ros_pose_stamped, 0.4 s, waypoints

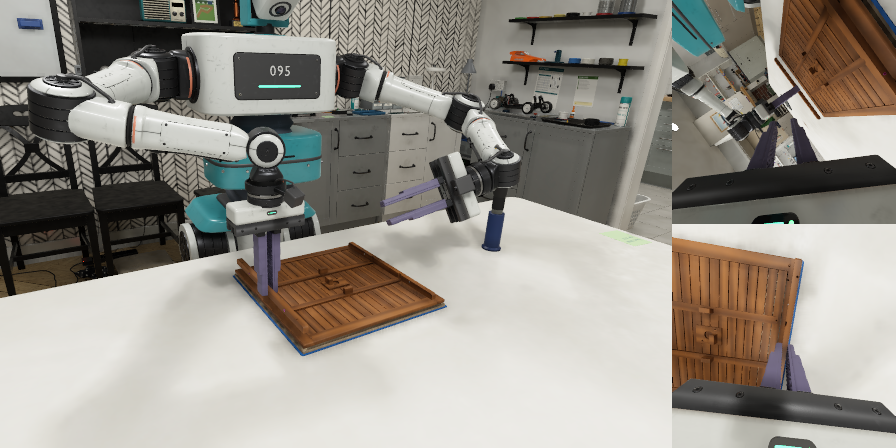R 401 -142 48, 0 0 -100, 2 -100 0, 9. L 459 86 179, -18 -95 -26, 47 16 -87, 25. Base. Camera 1107 -431 457, -80 49 -35, 51 86 3
right_pose: {position: {x: 0.4007, y: -0.1420, z: 0.0478}, orientation: {x: 1.000, y: 0.012, z: 0.000, w: 0.000}}
right_gripper: {position: 0.0085}
left_pose: {position: {x: 0.4593, y: 0.0861, z: 0.1790}, orientation: {x: 0.246, y: 0.756, z: -0.601, w: 0.078}}
left_gripper: {position: 0.0254}
base: {forward: 0.0000, left: 0.0000, turn_left: 0.000}

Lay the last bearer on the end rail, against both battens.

right_pose: {position: {x: 0.4007, y: -0.1420, z: 0.0413}, orientation: {x: 1.000, y: 0.012, z: 0.000, w: 0.000}}
right_gripper: {position: 0.0000}
left_pose: {position: {x: 0.4593, y: 0.0859, z: 0.1792}, orientation: {x: 0.246, y: 0.756, z: -0.601, w: 0.078}}
